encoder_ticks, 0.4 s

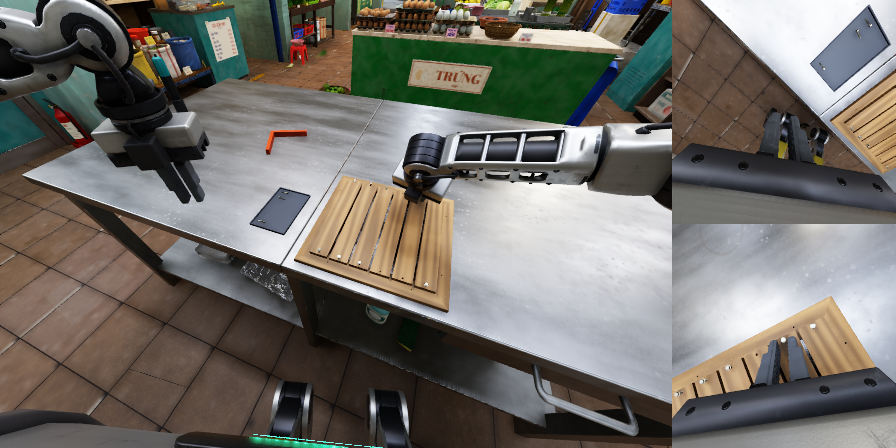R joints 91 29 -108 91 -125 75 -76, 570 -169 801, 50 -26 -83, -51 -86 -4, 12. L joints 104 64 -92 114 -80 97 -114, 390 270 931, 0 0 -100, 25 -97 0, 12. Torso joints 312. Base. Head 4 48. Camera 118 6 1183, 66 5 -75, 8 -100 0
3080,2374,814,3081,624,2902,1188,12,3227,2772,1006,3347,1140,3153,749,12,312,0,0,2048,2098,2598

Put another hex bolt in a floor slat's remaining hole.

3099,2375,861,3116,668,2928,1240,12,3227,2772,1006,3347,1140,3153,749,12,312,0,0,2048,2097,2598
